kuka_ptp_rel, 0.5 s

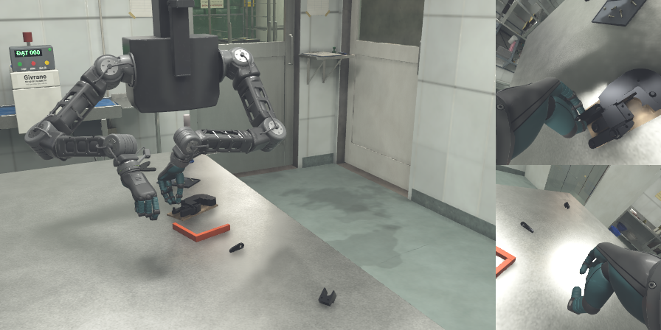R joints 27 50 -35 107 42 -64 23, 559 -261 110, 0 -1 -100, 97 26 0, 16, tips 17 25 106, 17 69 107, 6 43 74, -10 40 66. L joints 43 9 -74 98 65 -85 -75, 317 -111 56, 27 -3 -96, 85 48 23, 11, tips 16 -34 124, 24 -60 125, 7 -59 125, -10 -43 56. Torso joints 350. Base. Camera 1928 -557 700, -87 39 -30, 41 91 -1

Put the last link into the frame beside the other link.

R: GRIP(15.4)
L: PTP_REL {A1 0.65, A2 -0.55, A3 0.07, A4 -1.70, A5 2.23, A6 -0.79, A7 -4.52}
L: GRIP(0.0)
